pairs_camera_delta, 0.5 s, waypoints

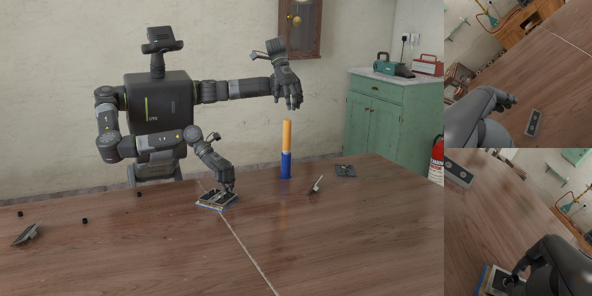R 19 142 1483, 18 97 19, 74 0 -68, 4, tips 16 33 124, 16 59 126, 7 45 63, -10 43 56, -22 41 51. L 228 -166 1551, 1 94 33, -33 -31 89, 96, tips 15 12 123, 21 -106 124, 4 -106 125, -13 -107 122, -28 -104 102. Base. Camera 671, -2 -94 -33

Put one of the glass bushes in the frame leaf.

R: position x=+4 y=+3 z=-3 rotation rx=+0.4 ry=-0.6 rz=+0.2 grip=-4 thumb thumb_x=+2 thumb_y=+12 thumb_z=-3 index index_x=+1 index_y=-12 index_z=-4 middle middle_x=+0 middle_y=+0 middle_z=+0 ring ring_x=+0 ring_y=+0 ring_z=+0 little little_x=+0 little_y=+0 little_z=+0 | L: position x=+0 y=+0 z=+0 rotation rx=-0.1 ry=+0.5 rz=-0.1 | base forward=+0 left=+1 turn_left=-0.1
